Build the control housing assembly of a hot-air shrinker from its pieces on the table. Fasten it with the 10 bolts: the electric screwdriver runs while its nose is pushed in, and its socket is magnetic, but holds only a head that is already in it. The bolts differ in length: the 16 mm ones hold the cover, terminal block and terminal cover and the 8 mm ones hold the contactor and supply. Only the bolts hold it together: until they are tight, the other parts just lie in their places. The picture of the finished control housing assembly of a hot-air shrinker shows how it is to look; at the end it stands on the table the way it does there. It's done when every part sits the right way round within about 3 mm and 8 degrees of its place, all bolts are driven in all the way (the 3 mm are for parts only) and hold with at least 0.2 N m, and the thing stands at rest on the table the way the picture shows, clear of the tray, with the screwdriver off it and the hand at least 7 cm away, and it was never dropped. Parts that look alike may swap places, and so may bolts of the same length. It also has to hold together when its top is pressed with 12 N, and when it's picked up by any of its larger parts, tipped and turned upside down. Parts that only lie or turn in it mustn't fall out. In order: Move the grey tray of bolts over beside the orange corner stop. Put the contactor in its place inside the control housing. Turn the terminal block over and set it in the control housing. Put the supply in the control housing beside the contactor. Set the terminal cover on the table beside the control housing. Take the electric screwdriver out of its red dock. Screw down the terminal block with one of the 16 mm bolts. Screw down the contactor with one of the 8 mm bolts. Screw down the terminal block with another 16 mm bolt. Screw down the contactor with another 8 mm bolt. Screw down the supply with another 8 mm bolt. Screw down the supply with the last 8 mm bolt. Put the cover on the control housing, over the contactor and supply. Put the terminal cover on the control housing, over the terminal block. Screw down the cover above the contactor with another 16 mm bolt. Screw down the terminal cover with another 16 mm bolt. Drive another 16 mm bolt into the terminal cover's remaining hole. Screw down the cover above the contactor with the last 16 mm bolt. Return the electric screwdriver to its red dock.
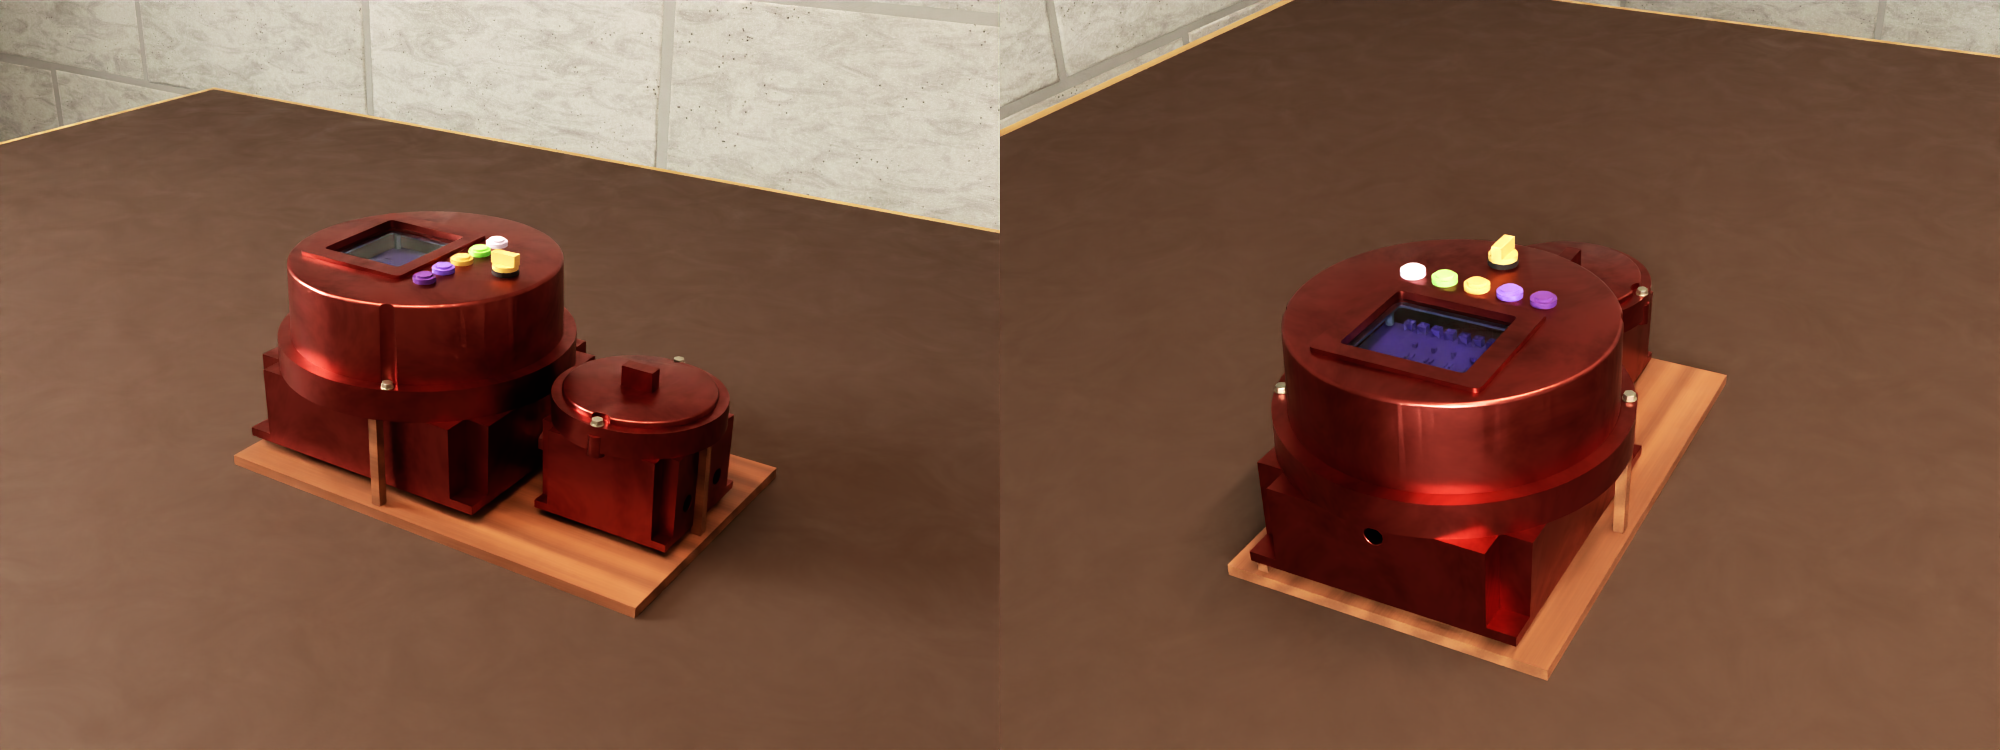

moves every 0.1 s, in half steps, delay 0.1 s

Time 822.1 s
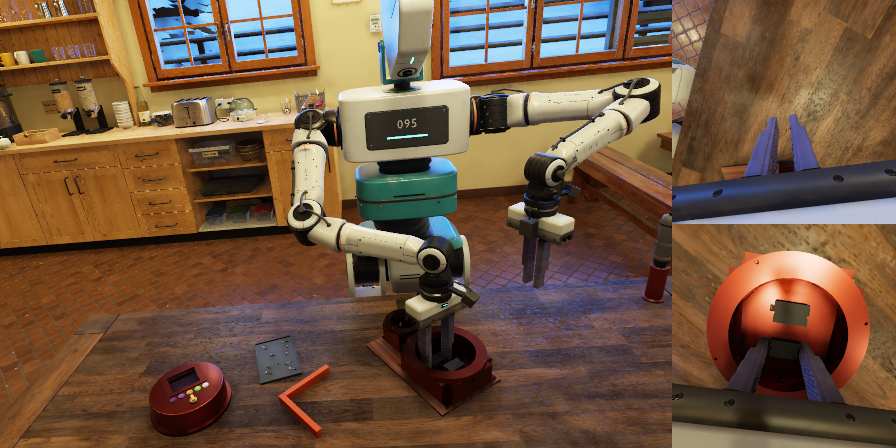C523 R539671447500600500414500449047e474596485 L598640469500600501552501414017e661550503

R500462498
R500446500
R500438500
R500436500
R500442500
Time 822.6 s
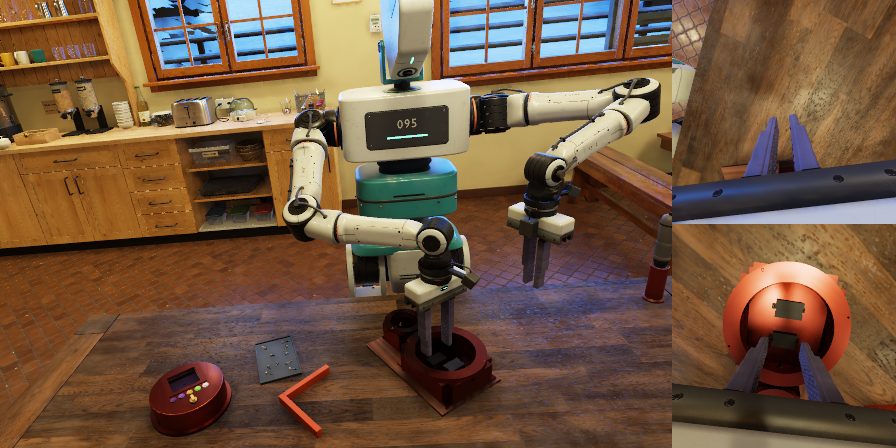C523 R539657447500600500414500449047e472590482 L598640469499600501552501414017e661550503

R500460500
R500478500
hold
hold
hold
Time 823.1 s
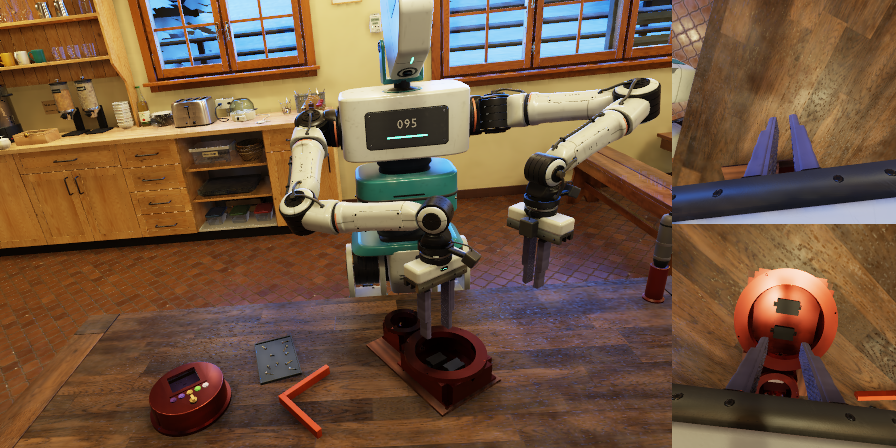C523 R539650447500600500414500449047e472588481 L598640469499600501552501414017e661550503

hold
R500500500
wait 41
L502500500500498500509
L510500498500492500500
L524502496500484500500
L547508492500466500500
L567514488500450500500
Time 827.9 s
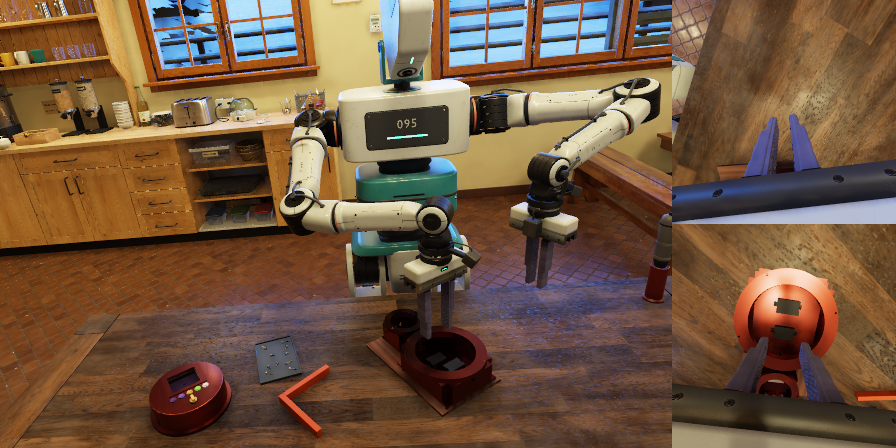C523 R539650447500600500414500449047e472588481 L604640468499600501563501423026e664551507

L580518484500440498500
L586518481500436498500
L590520480500434498500
L590520482500434500500e517506540
L591522484500432500500
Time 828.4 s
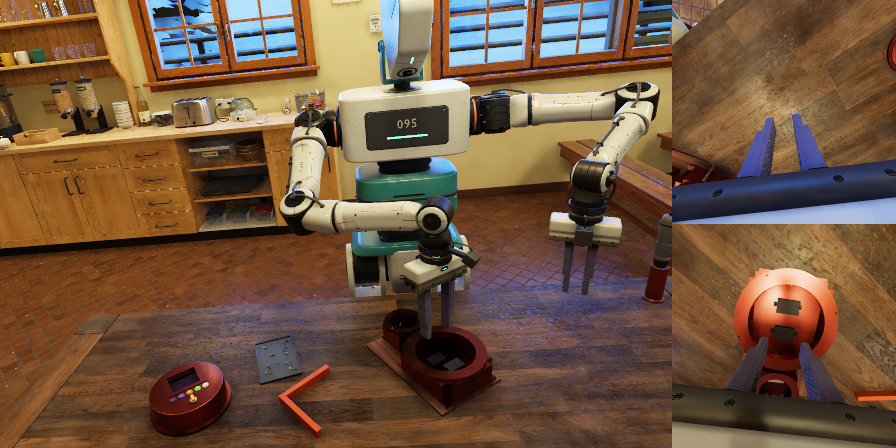C523 R539650447500600500414500449047e472588481 L625645463500600501594501467026e671554520

L593522484500432498500
L593522484500432498500
L588520480500432498500
L588520480500432498500
L590520482500432498500
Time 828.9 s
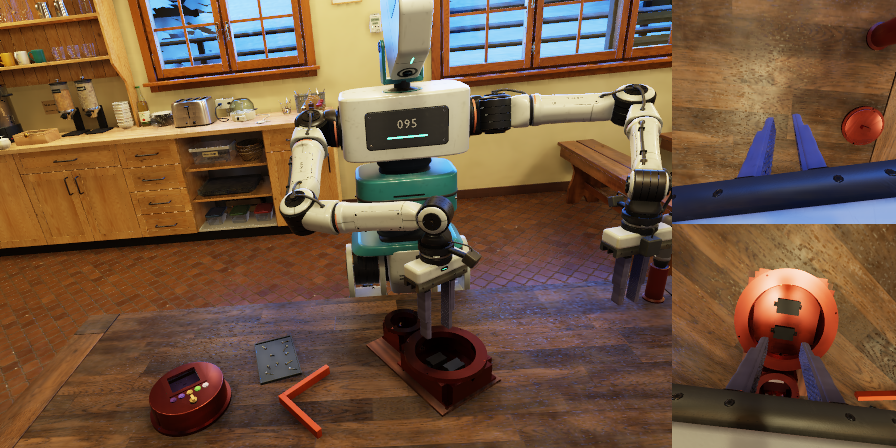C523 R539649447500600500414500449047e472588481 L650651459499600501595500532026e673557525

L591520484500432498500
L590518482500434498500e496498489
L588518482500436498500
L588518480498436498500
L582520483500438498500
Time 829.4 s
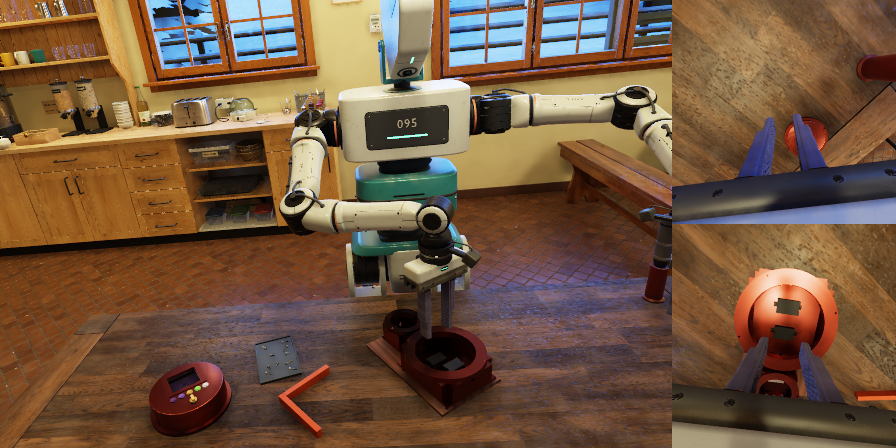C523 R539650447500600500414500449047e472588481 L675656454500600501557500582026e672558522

L574518485500446498500
L553514489500462498500
L532508494498476498500
L516502497
L504500499500498498500
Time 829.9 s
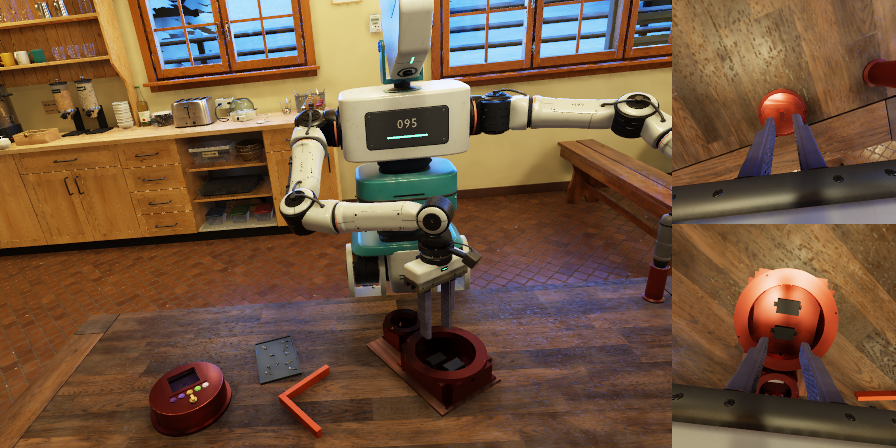C523 R539650447500600500414500449047e472588481 L690660451500600500521500598026e670561516

hold
hold
hold
hold
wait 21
L500504498500502500500
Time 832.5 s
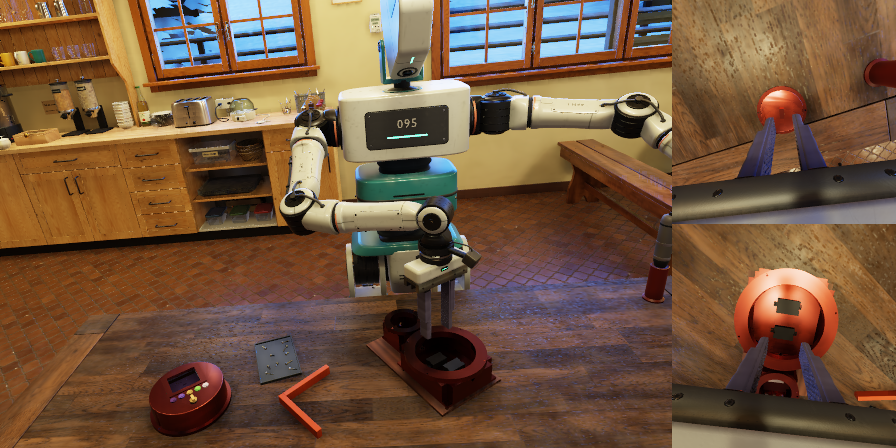C523 R539650447500600500414500449047e472588481 L690660451501600500521500598026e670561516

L500510498500506500500
L500522498500508502500
L499532496500510502500
L497538496500510500500
L498536498500506500500
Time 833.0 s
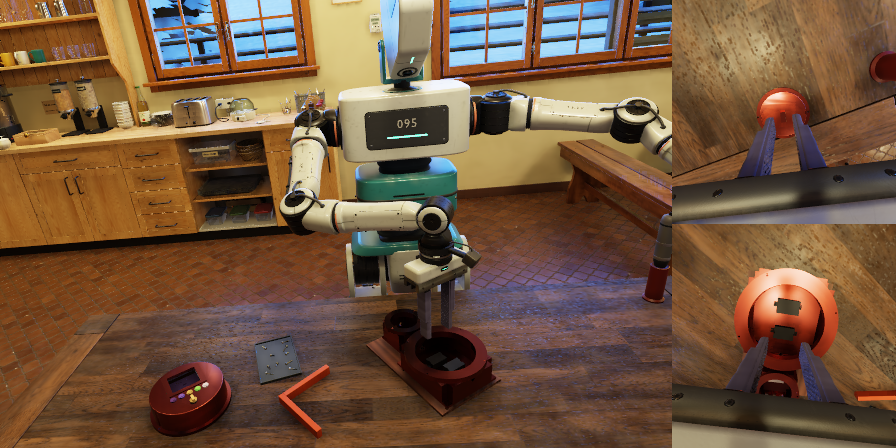C523 R539650447500600500414500449047e472588481 L689668450500600501529499596026e668564513

L500530500
L500522500e494506489
L502514500
L500506498
hold
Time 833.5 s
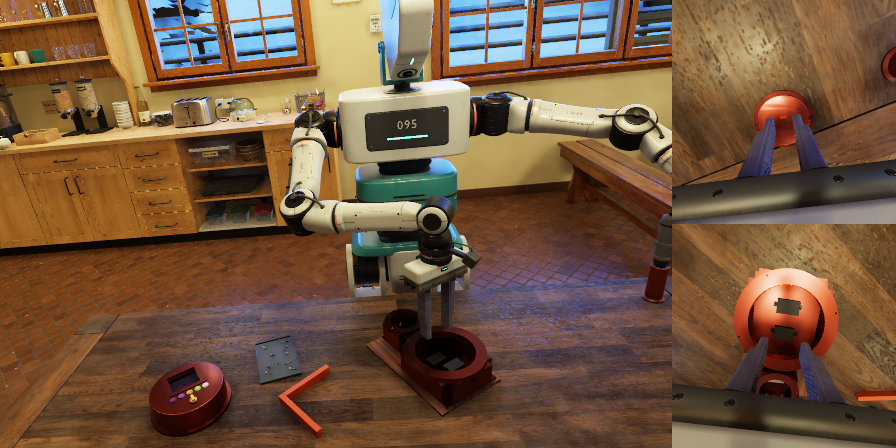C523 R539650447500600500414500449047e472588481 L689672450500600501530500596026e666566510

hold
L500502500500502500474
hold
L500500500
hold
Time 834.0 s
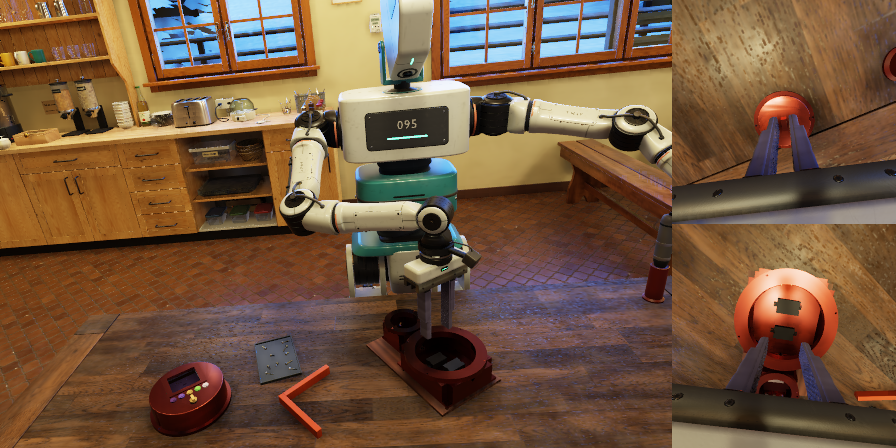C523 R539650447500600500414500449047e472588481 L689672450500600501530500595007e666566510

hold
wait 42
L500496500
L500494500
L500486500
L500474500
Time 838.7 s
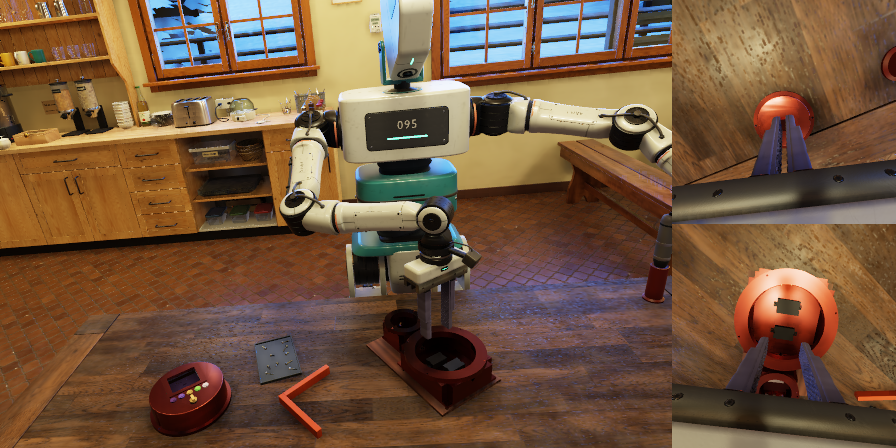C523 R539650447500600500414500449047e472588481 L689671450500600500530500595007e667566511

L494460501498502502500
L486448500499506504500
L467442496496514511500
L444440492493526519500
L427442491490536526500
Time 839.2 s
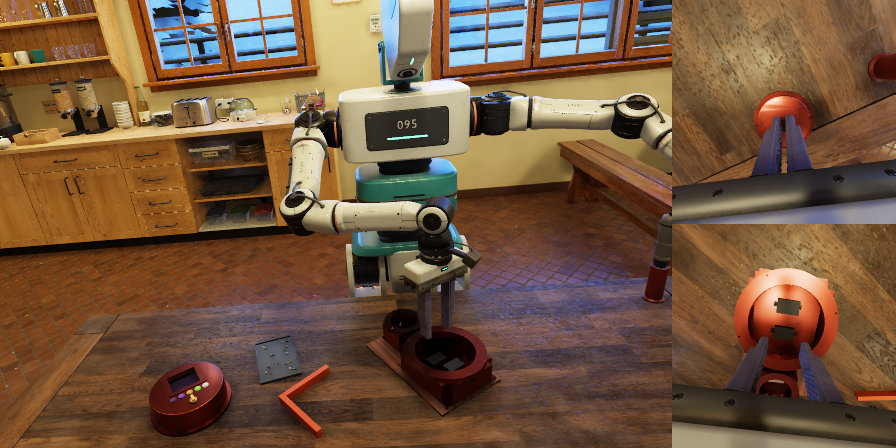C523 R539650447500600500414500449047e472588481 L682657449492600497541506591007e670560518

L413442491487540531500e510486523
L407440490484544533500
L405438490479544532500
L407440490477542530500
L408440488477540530500
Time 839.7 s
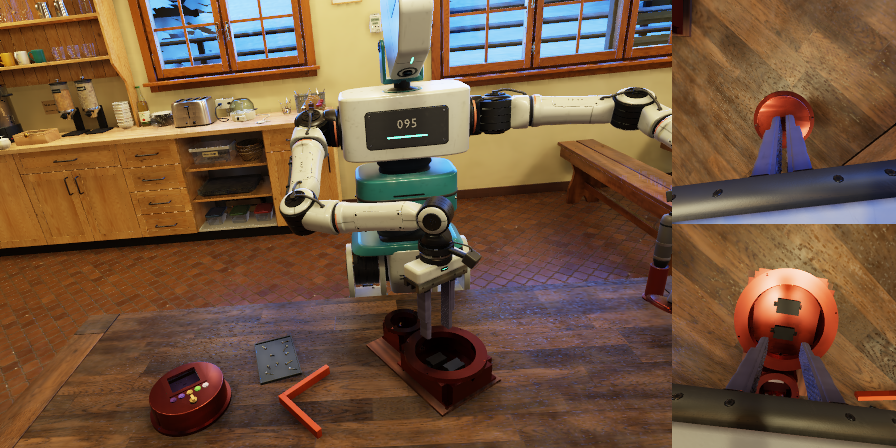C523 R539650447500600500414500449047e472588481 L655639446458590490569539561007e673558525

L408438488475538531500
L406436488471538530500
L407436490466538528500
L409438490464534529500
L408438488462532529500e500496502
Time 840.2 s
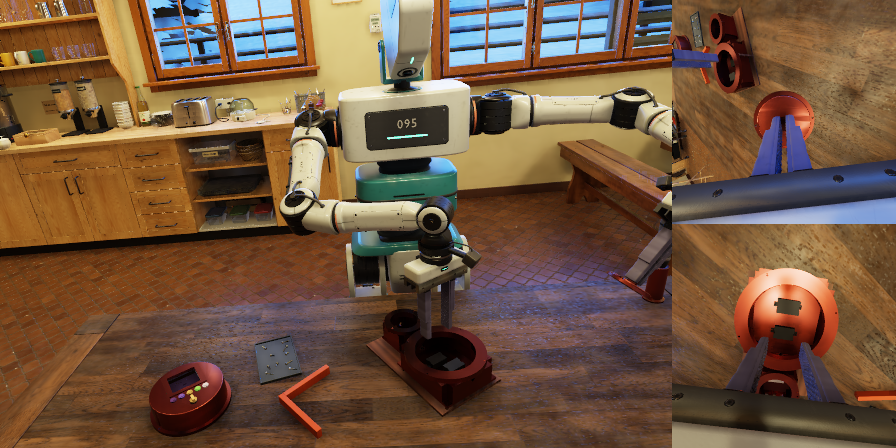C523 R539650447500600500414500449047e472588481 L632624443434574485570568524007e674559527

L410436487462530527500
L410434487460528525500
L411436489458526526500
L415436491456522526500
L421440492459518523500
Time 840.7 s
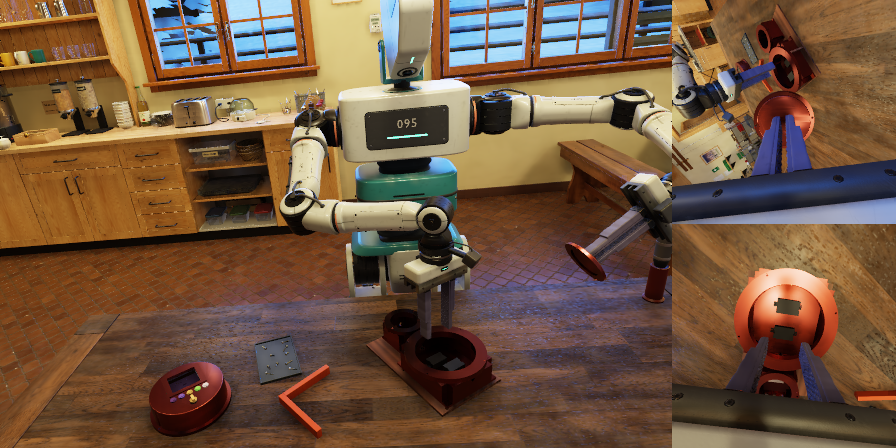C523 R539650447500600500414500449047e472588481 L607606440414548481551583477007e673559526

L438452493467514518500
L457468496478510514500
L477482498487506508500
L492492499
hold
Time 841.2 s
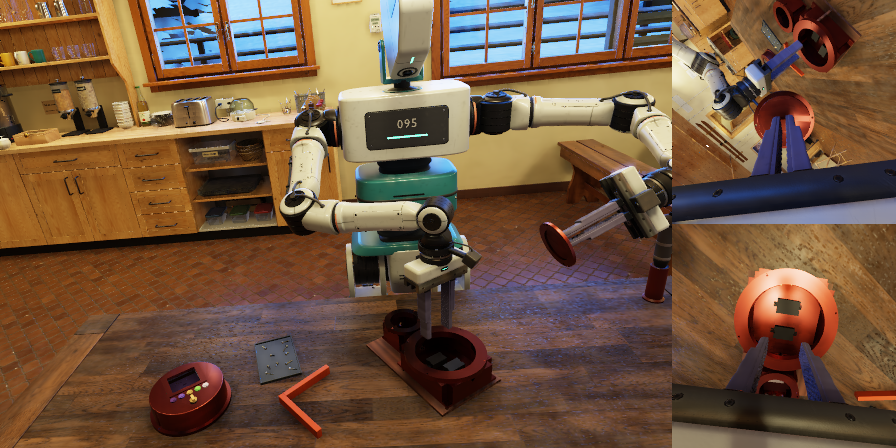C523 R539650447500600500414500449047e472588481 L596598439408535481540581458007e673560525

hold
L500500500
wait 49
L498500502
L493508507504498497500
L486518515507498493500
L477532529514494485500
L465546543519492480500
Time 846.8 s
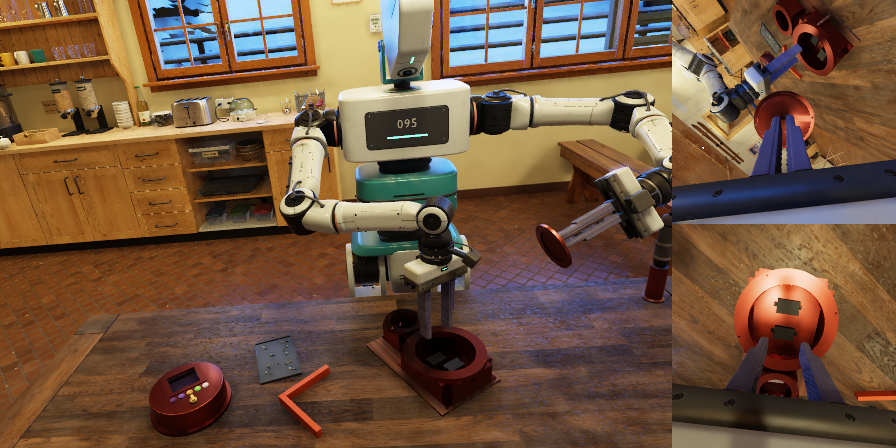C523 R539650447500600500414500449047e472588481 L594601441410539481544581462007e673560527

L457556554524490475500
L454562559526490473500
L454566561525488471500e500490498
L454566561525486471500
L454562561525484471500
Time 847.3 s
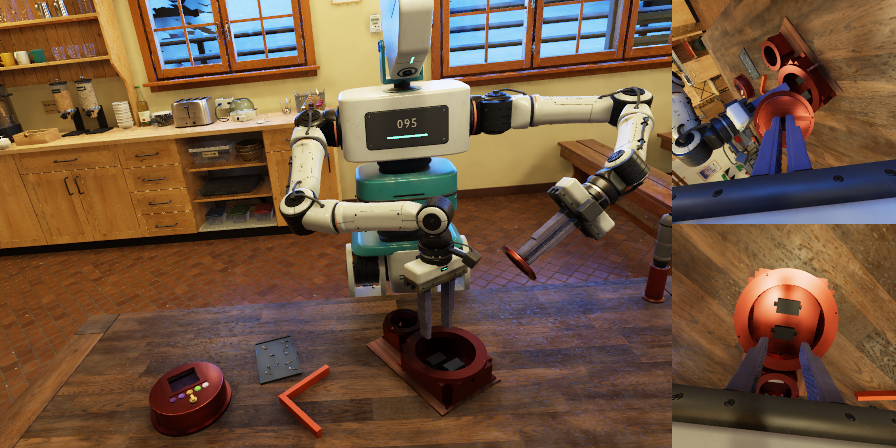C523 R539650447500600500414500449047e472588481 L582618457425565483567573486007e674558528

L454562559523482471500
L454562559521482472500
L454560561521482472500
L456562563521480470500
L458564560519478468500e436494393
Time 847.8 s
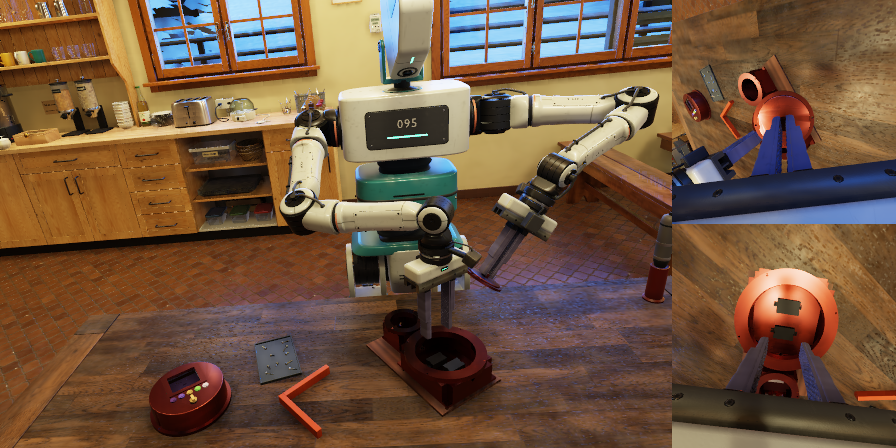C523 R539650447500600500414500449047e472588481 L569635474449585489584552512007e667556511

L456562561517476469500
L456560561517476469500
L456558559515476471500
L458558558513476471500
L459556558511478470500
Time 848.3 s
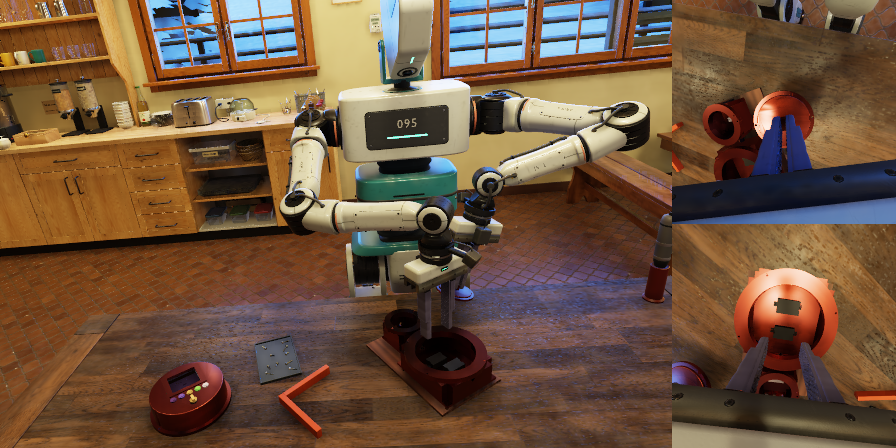C523 R539650447500600500414500449047e472588481 L557652490479598495590522537007e638563482

L461554556509480472500
L469548544507484481500e399544471
L481540530504488487500
L491526516503494493500
L497514505502498498500
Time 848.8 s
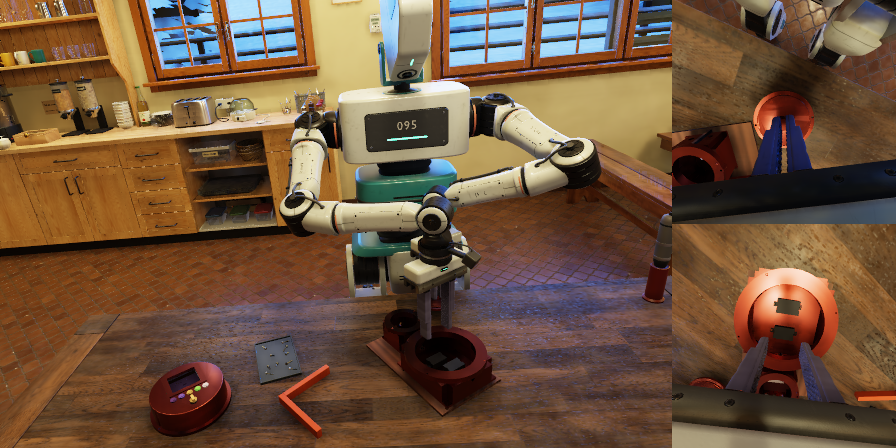C523 R539650447500600500414500449047e472588480 L549666502499600500586501551007e614574474

L500506500
L500502500
hold
hold
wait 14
R500504500 L500504500
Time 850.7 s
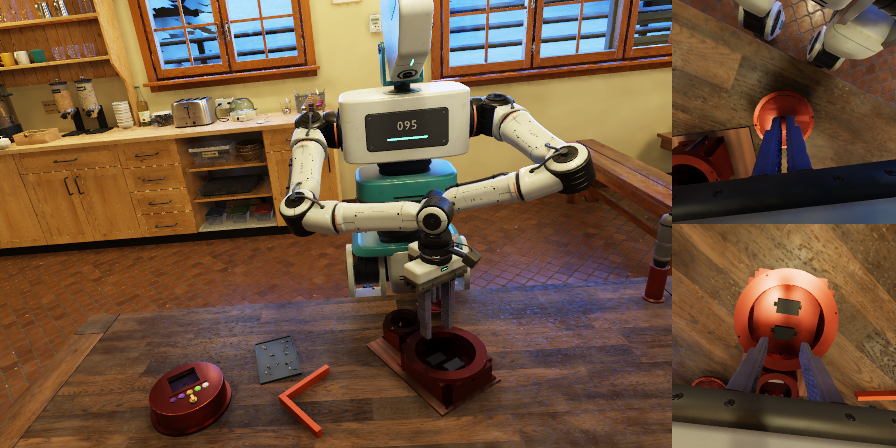C523 R539650447500600500414500449047e472588481 L549667502500600500586500551007e614575474

hold
hold
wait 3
L500502500
L500504500
L500510500
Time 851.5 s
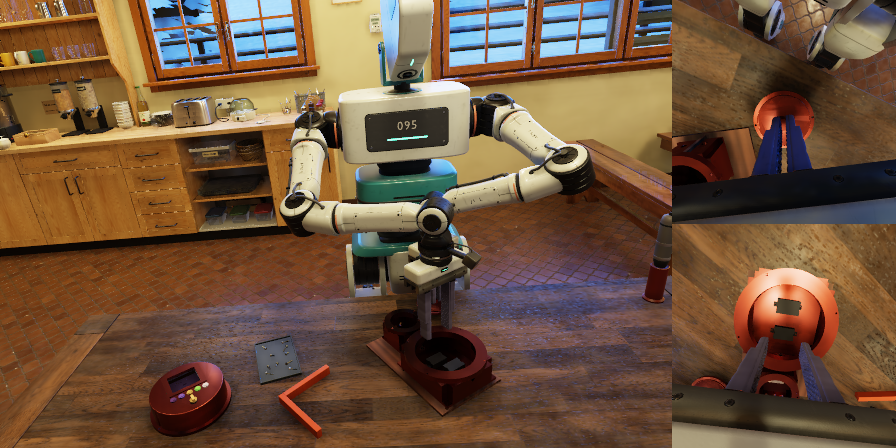C523 R539650447500600500414500449047e472588481 L549668502500600500586500551007e614576474

L500516500
L500520500
L500516500498500500500
L500512500
L500508500
